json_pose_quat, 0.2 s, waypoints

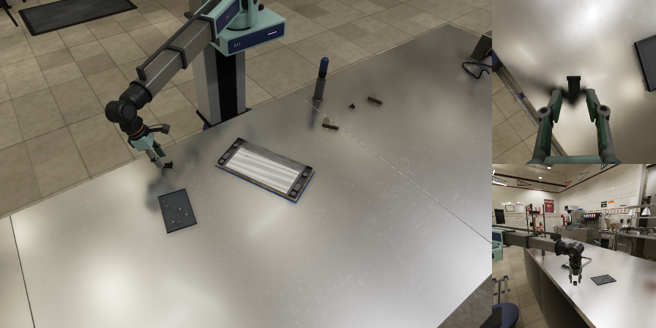R 527 -640 801, 17 29 -94, 86 -51 0, 39. Base. Camera 1354 -819 1647, -56 37 -74, 56 83 -1
{"arm": {"position": [0.527, -0.640, 0.801], "rotation": [0.085, -0.857, -0.487, -0.145], "gripper": 0.039}, "base": [0.000, 0.000, 0.000]}

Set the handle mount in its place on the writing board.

{"arm": {"position": [0.528, -0.637, 0.787], "rotation": [0.088, -0.854, -0.490, -0.150], "gripper": 0.034}}
